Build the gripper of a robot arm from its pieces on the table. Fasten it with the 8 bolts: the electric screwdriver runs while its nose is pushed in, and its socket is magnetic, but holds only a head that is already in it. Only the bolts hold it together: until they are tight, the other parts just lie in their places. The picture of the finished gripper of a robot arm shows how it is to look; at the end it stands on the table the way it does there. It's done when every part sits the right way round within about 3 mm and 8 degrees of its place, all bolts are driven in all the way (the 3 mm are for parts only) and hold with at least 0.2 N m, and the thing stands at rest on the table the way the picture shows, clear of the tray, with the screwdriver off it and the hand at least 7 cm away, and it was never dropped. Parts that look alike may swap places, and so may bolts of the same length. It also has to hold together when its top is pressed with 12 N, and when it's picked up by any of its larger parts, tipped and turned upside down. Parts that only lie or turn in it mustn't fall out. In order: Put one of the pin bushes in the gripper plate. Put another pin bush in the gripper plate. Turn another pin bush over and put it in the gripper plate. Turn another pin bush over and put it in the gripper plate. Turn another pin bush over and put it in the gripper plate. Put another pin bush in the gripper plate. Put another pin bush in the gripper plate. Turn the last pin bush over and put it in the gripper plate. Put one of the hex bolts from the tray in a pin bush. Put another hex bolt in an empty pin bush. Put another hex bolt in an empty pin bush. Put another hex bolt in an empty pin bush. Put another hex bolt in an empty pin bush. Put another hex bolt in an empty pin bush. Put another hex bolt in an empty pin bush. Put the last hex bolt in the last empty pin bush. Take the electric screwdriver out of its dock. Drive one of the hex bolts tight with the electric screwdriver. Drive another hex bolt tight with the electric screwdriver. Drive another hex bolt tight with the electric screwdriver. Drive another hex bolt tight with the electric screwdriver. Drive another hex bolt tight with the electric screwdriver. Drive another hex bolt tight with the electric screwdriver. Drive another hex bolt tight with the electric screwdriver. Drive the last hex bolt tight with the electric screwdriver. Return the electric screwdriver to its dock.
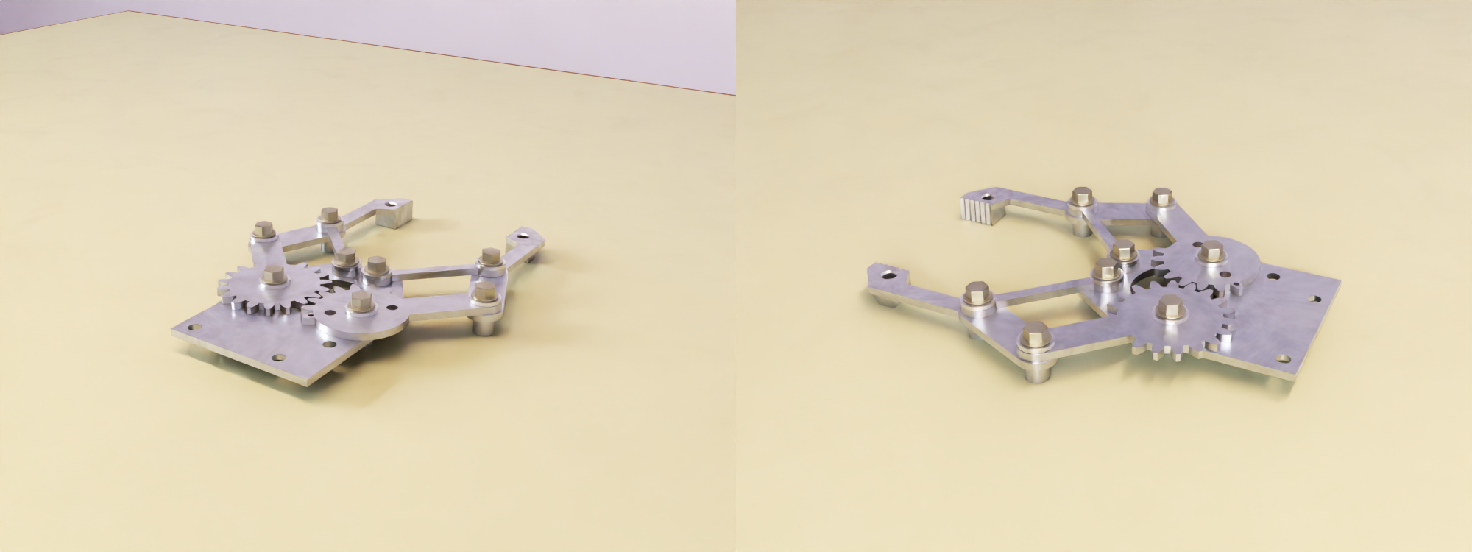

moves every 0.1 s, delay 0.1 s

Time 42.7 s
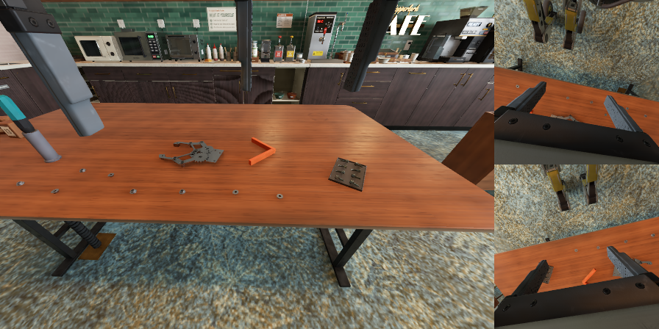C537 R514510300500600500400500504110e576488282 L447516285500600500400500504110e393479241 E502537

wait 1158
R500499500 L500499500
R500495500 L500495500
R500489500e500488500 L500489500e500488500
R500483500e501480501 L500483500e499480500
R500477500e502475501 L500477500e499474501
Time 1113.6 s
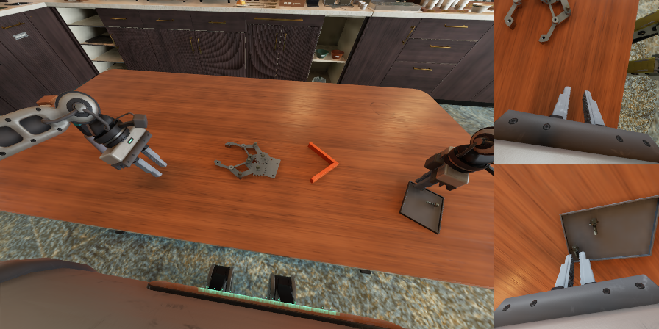C552 R639616317507599510439512422012e625535245 L437596319542590494486500401024e375543262 E508552

R500504500
R501504499
hold
R500501500
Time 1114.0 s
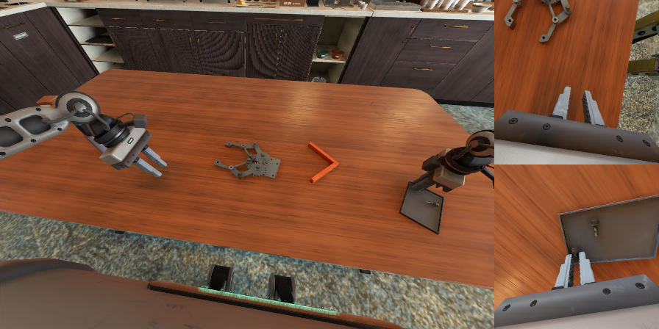C552 R639617317507599510439512422012e624536245 L437596319542590494486500401024e375543262 E508552

R500501500
R500501500
hold
R500500500500500500488
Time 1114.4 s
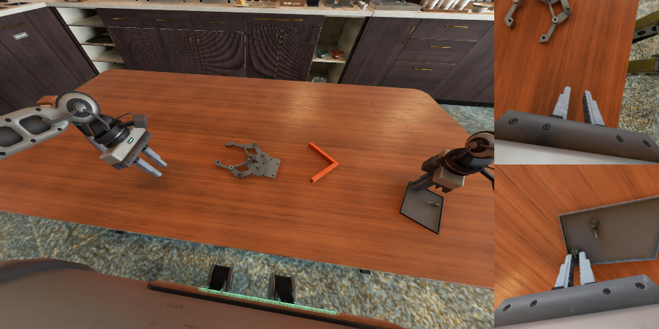C552 R639618317507599510439512422012e624536246 L437596319542590494486500401024e375543262 E508552

hold
hold
hold
hold
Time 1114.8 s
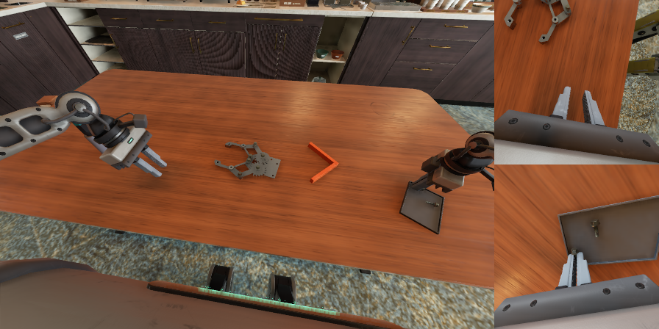C552 R639618317507599510439512422005e624536246 L437596319542590494486500401024e375543262 E508552

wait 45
L501500500500500500503
R499492500 L508499500500500499500
R499481500 L519498499500500498497
R496467500499496499500 L532497499499500496500
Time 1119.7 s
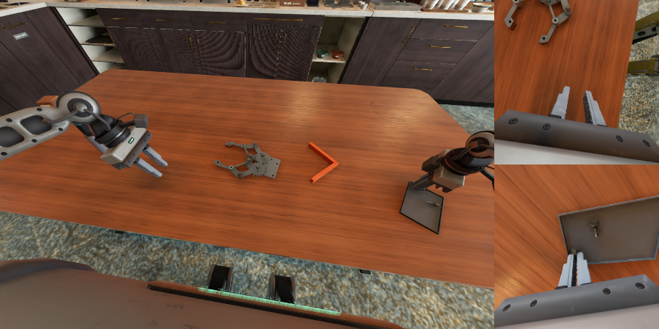C552 R639614317507599510439512422005e625535244 L441596319544590494486500401027e375545263 E508552

R490458501499490498500 L544496499499500495500
R483463500499483497500 L551496500499500494500
R475476499499477496500 L554496499499500493500
R472486499499473496500 L554495499500500493500
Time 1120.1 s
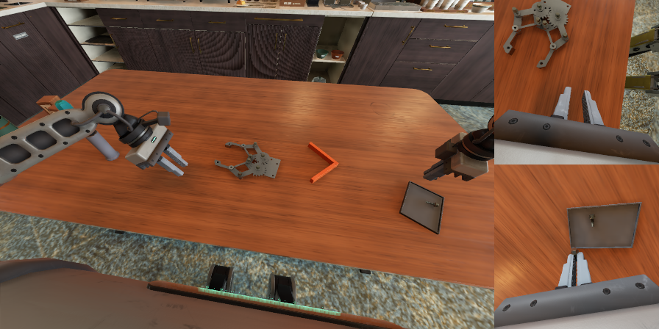C552 R632599317509599511460513409005e626531240 L462594319551586492486500401022e384557272 E508552

R471491500498472496500 L554495499500500494500
R471491500498472496500 L554494499499500494500
R471490501499472496500 L554494499499500493500
R472490500499473496500 L553495499499500493500
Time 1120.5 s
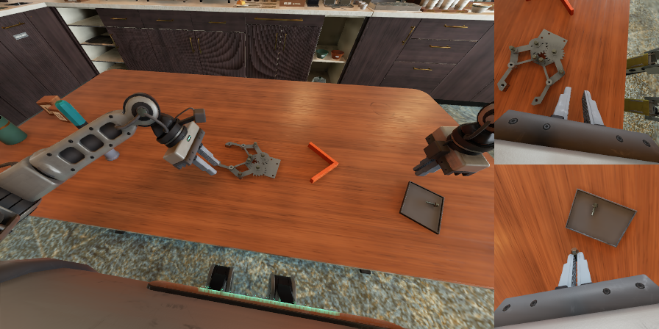C552 R621595317511599512497513401005e627530240 L482592318558581491485500401022e397566282 E508552

R472491500499473496500 L553496499499500493500
R471493501500473496500e499495504 L552495499500500493500
R471494501500472496500 L549495498500500494500e535513514
R471495501501472496500e499498504 L540496499500499495500
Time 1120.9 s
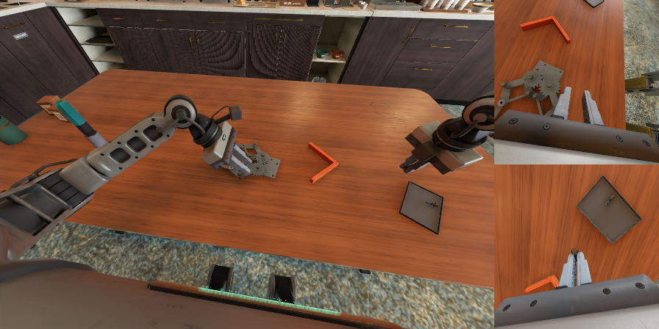C552 R607592317511598517543511410005e626529241 L508590317566574490485500401022e412573289 E508552

R471496501501473496500 L530497500499499496500
R470495501502473497500 L520498501500500497500
R470497501503472497500 L513500500500500498500
R470498501504472497500 L508499500
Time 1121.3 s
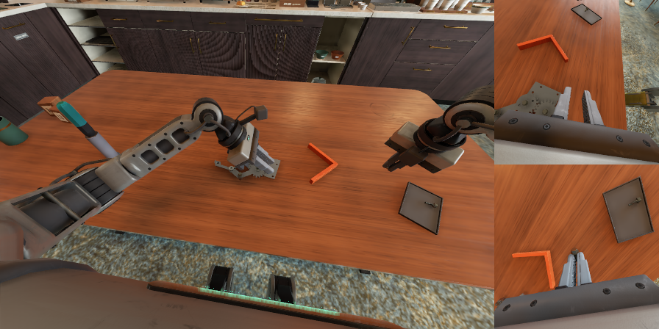C552 R595590318509597523573510432005e626529243 L518590317569571490485500401022e420575291 E508552

R470498501504473497500 L505499500500500499500
R470498501503473498500 L503500500
R470499501503473498500
R469499501504473498500e498498507
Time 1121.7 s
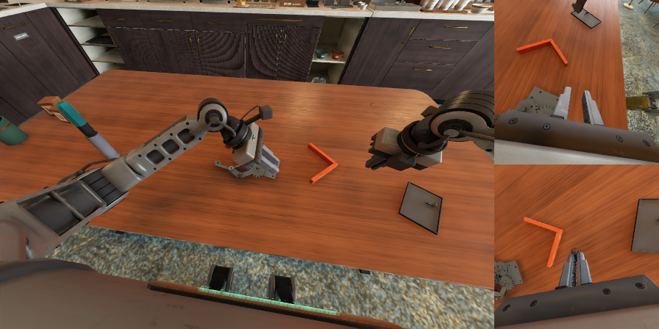C552 R580590318500595531596509473005e625530245 L520590317570570490486500401022e421575291 E508552

R469500500504472498500 Le500503501
R469501500504472499500e498500507
R470502500504473500500
R469501500505473500500
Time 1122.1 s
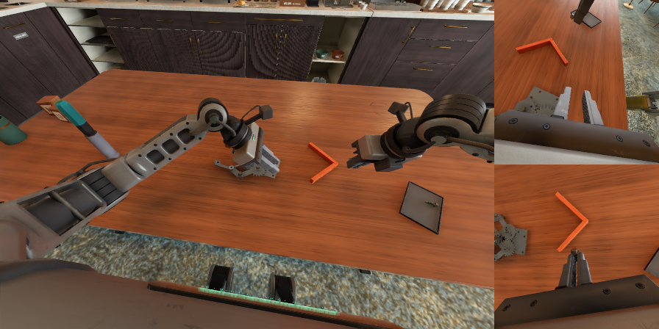C552 R567590318488593535599507516005e624530248 L520590317570570490486500401022e421575291 E508552

R468503499504472501500
R468502500504472502500
R468503499504473502500
R469505499504473502500e494502514
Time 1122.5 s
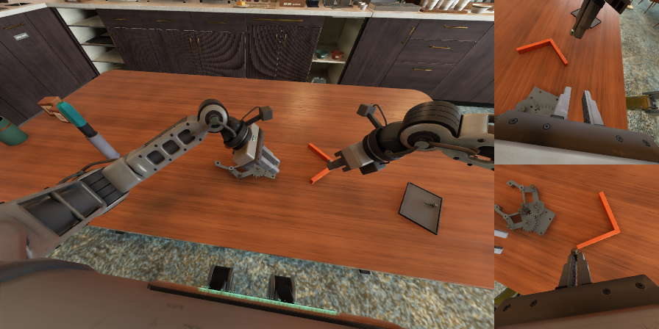C552 R555591318474591533586506550005e622532253 L520590317570570490486500401022e421576291 E508552

R469506499504472503500
R469506499504472503500
R469506498504472503500
R471507497504473503500
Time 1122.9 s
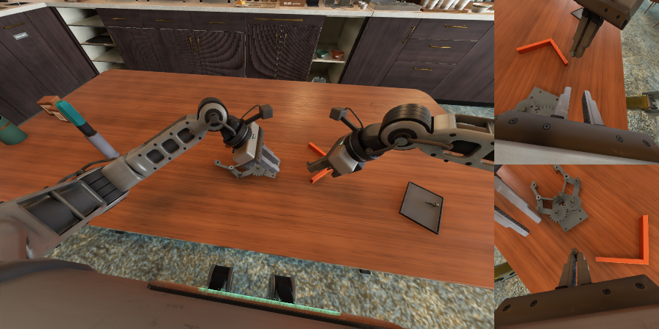C552 R541593318458588524558505582005e618533260 L520589317570570490486500401022e421575291 E508552

R472507498504475503500 L500500500
R476505498503479503500
R482503498503483502500
R488502498502489501500
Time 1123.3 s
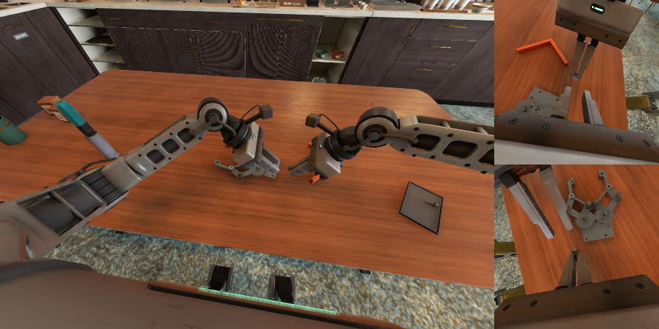C552 R530595317448585512526502597005e614537267 L520589317570570490486500401022e421575291 E508552

R493502499501493500500e495499507
R495501499501495500500
R497500500501497500500
R498500500
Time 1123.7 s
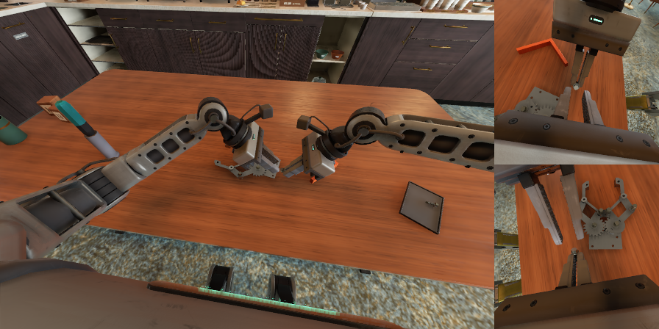C552 R526596316447584508515500599005e612536269 L520589317570570490486500401022e421575291 E508552

hold
hold
hold
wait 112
L500500500500500500497
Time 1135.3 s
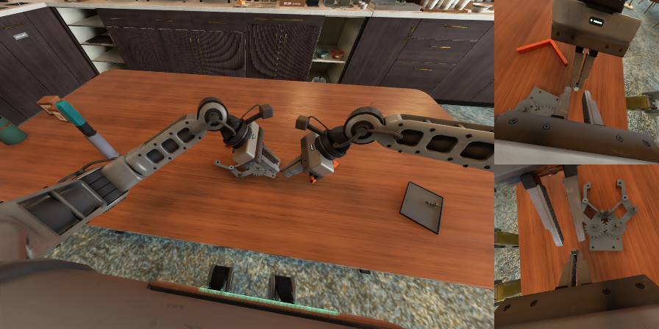C552 R526596316447584508515500599005e612537269 L520589317570570490486500401022e421575291 E508552

L504504499500500498507
L507508499500499497500
L507508499
L506506500500500499500
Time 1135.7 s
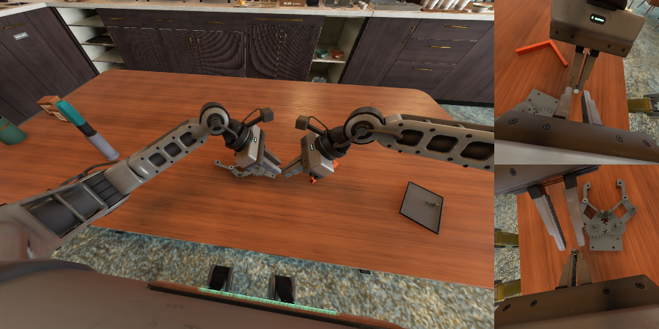C552 R526596316447584508515500599005e612537269 L522591317572569490486500401019e422577290 E508552

L504504500
L502502500
L502500500
hold
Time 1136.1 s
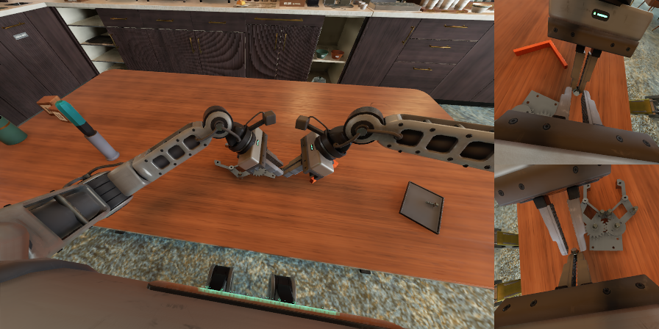C552 R526596316447584508515500599005e612537269 L523593317573568490486501401019e423577290 E508552

L501500500
L500501500500500500481
hold
R500500499499499500500
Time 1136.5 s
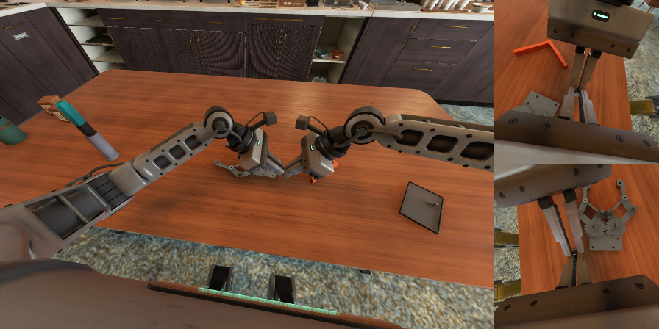C552 R526596316447584508515500599005e612537269 L523593317573568490486501401010e423577290 E508552

hold
R500500500
L500500500
hold
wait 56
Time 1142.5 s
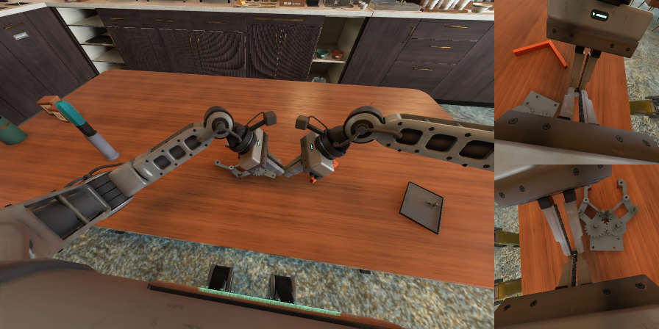C552 R526596316447584507514501599005e612537269 L523593317573568490486501401010e423577290 E508552

hold
R500500500500500500514
R500500500500500500509
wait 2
R501499500
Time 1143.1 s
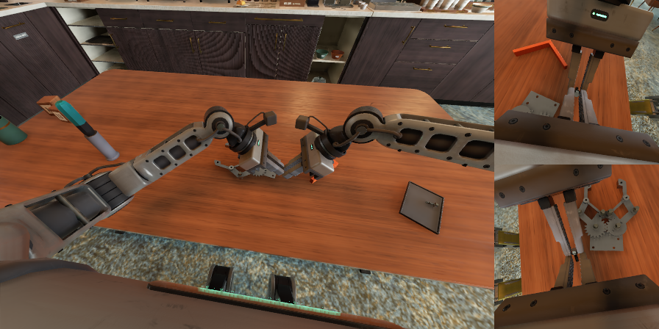C552 R526596316447584507514501599014e612537269 L523593317572568490486501401010e423577290 E508552

R504493499
R510485498500501500503
R520480498500508499500
R528480499499516498500 L499500501
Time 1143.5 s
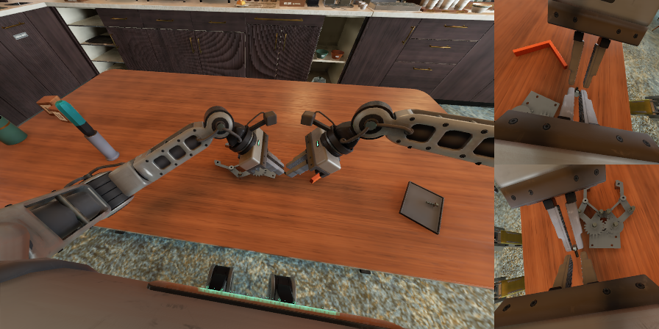C552 R531590316448585509519501598017e615534265 L523593317573568490486501401010e423577290 E508552

R531486500497521498500 L494498505501501502500
R531493500497525497500 L487496512502502506500
R530496500497527497500 L482500526504505513500
R529496499497527497500 L478505539506508520500
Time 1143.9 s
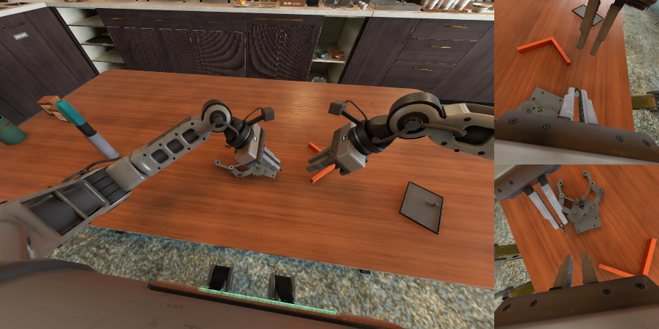C552 R546586315459588525557503582017e622530255 L517593325562578490480503402010e423573294 E508552

R529497499497527496500 L475508546507510523500
R529497498497527496500 L472509549508510525500
R529497498496527497500 L471508549508510525500
R530497497496527498500e505493487 L471507549508510525500
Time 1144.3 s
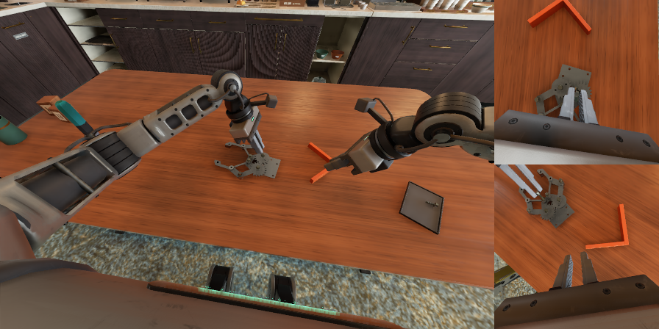C552 R557584315473590533582503557017e625529248 L507596344533594492466504406010e432558306 E508552

R531497497496527498500 L472508546508510524500
R531497498496527498500 L475510541507509521500
R530499497496527498500 L483514528505506514500
R529501496496527499500 L492518515504503507500
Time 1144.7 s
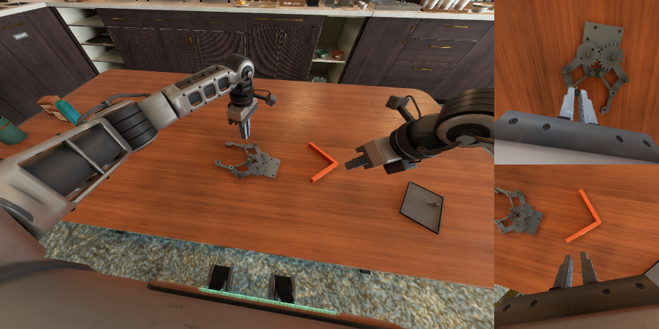C552 R570583313490593535598503519017e626527242 L497600361503600498454500411010e443548311 E508552

R529502496496526500500 L497516506502501503500
R530503496496526500500 L500512502
R530504496495527500500 L501509500
R528504496495527501500 L500506500
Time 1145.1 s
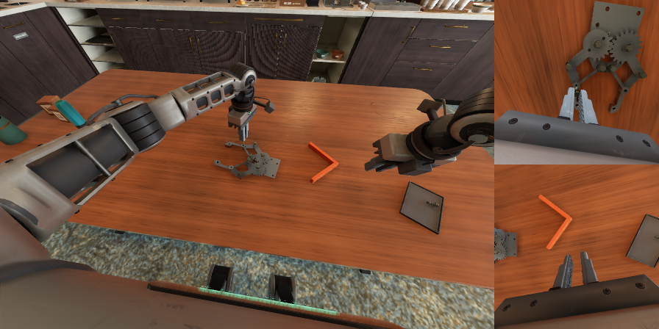C552 R583585311504595530598503478017e627527239 L496606362500600500453500412010e446550311 E508552

R528504496496527502500
R529504496496527502500
R529504495496527501500
R528505494496526502500
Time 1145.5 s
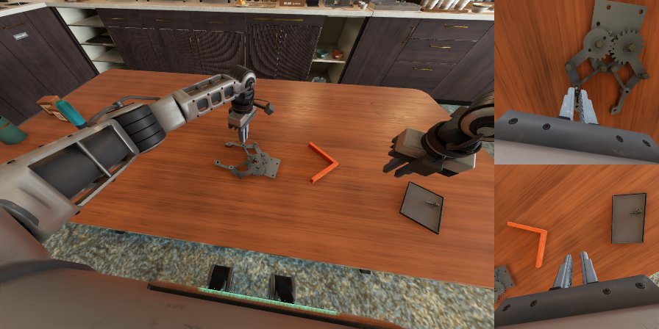C552 R597586309512597520577503437017e627527237 L496606362500600500453500412010e446550311 E508552

R528506494497526502500
R528506495497527502500 L500500500
R527507496497527503500e500497497
R527508496498527504500 Le500502499
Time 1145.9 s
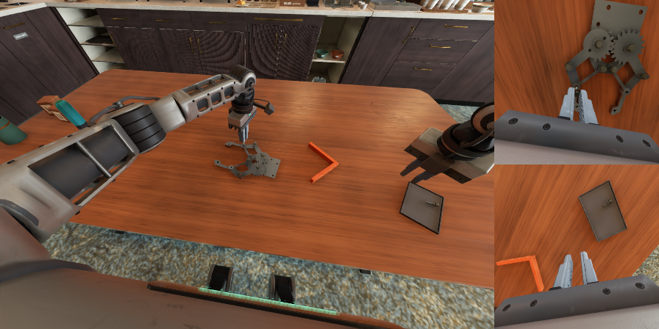C552 R609591307514599510546502411017e628529235 L496607362500600500453500412010e446551310 E508552

R528509496499527504500e501500496
R527510496499526504500
R527509496500526504500
R526512495500527504500
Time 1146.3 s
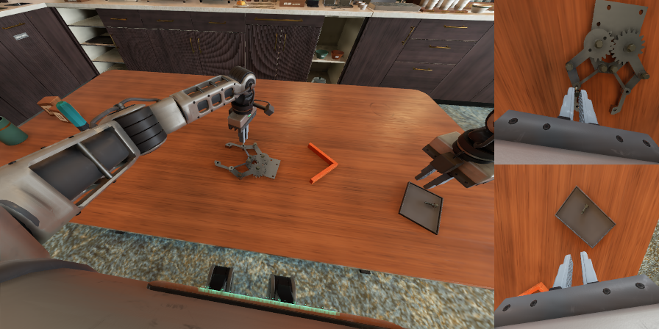C552 R621595305510599504506503400017e628529233 L496607362500600500453500412010e446551310 E508552

R526512497500527504500
R525512498500526504500
R525512497500526504500
R525512496500527504500
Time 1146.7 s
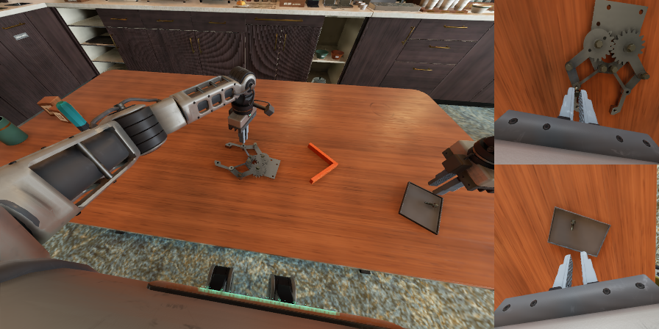C552 R631599304505600501471502404017e628530233 L496607362500600500453500412010e446551310 E508552

R524515497500525504500
R521520498500521504500
R514522499500513502500
R507521500500506500500
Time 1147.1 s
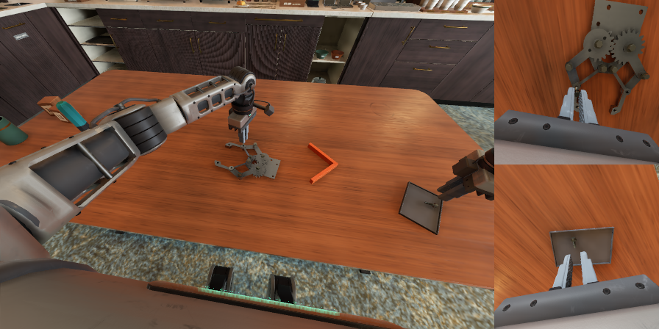C552 R640608303500600500443500418017e627532235 L496607362500600500453500412010e446551310 E508552

R502516500
R500511499
R500506500
R500504500
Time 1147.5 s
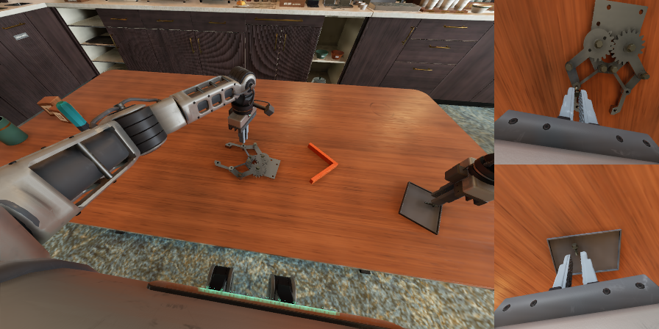C552 R641613303500600500442500419017e627533236 L496607362500600500453500412010e446551310 E508552

hold
R500501500
hold
hold
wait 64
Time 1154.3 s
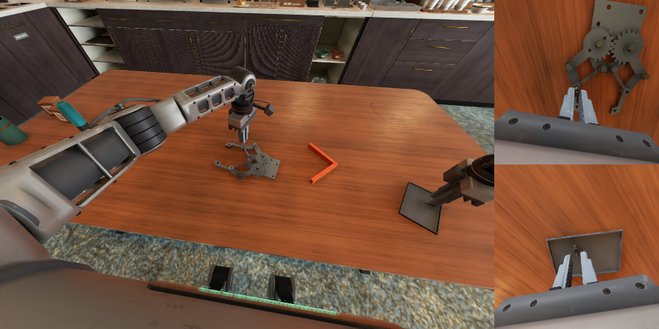C552 R640613303500600500442500419017e627533236 L496607362500600500453500412010e446551310 E508552

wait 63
L500502500
L501506500501500501500
L501507500
L500504500
L499502501500500501500
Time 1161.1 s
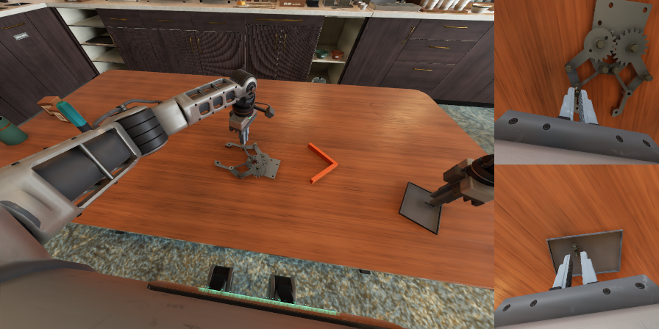C552 R640613303500600500442500419017e627533236 L496609362499600501453500412010e446552310 E508552

L498502500
L499503500
hold
L500501500
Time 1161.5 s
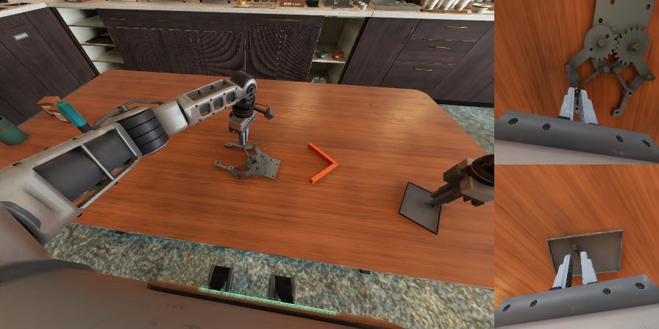C552 R641613303500600500442500419017e627533236 L496610362499600501453500412010e447552310 E508552

hold
hold
hold
hold
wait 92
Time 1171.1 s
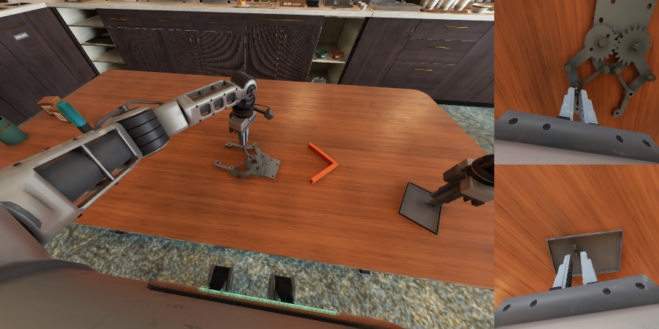C552 R640613303500600500442500419017e627533236 L496610362499600501453500412010e447552310 E508552

hold
hold
hold
hold
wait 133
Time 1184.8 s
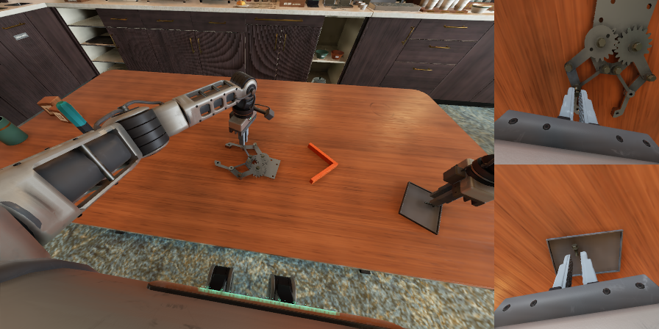C552 R640613303500600500442500419017e627533236 L496610362499600501453500412010e447552310 E508552

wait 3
R500503500500500500495
R500509500
R500511500
R500509500
